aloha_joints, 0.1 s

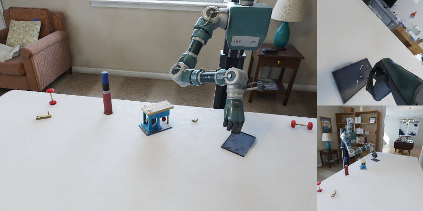R joints 41 23 -47 99 23 -88 42, 576 -47 49, -9 -3 -100, 99 6 -9, 0, tips 17 40 106, 19 53 108, 6 43 71, -10 41 63, -22 40 57. Torso joints 648. Base. Camera 1442 -235 662, -85 -12 -51, -15 99 1
[0.721, 0.404, -0.818, 1.723, 0.400, -1.531, 0.741, 0.00, 0.017, 0.040, 0.106, 0.019, 0.053, 0.108, 0.006, 0.043, 0.071, -0.010, 0.041, 0.063, -0.022, 0.040, 0.057, 0.648, 0.000, 0.000, 0.000]

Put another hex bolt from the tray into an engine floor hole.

[0.726, 0.501, -0.806, 1.827, 0.402, -1.610, 0.703, 0.00, 0.017, 0.041, 0.105, 0.019, 0.052, 0.107, 0.006, 0.044, 0.071, -0.010, 0.041, 0.063, -0.021, 0.040, 0.057, 0.648, 0.000, 0.000, 0.000]
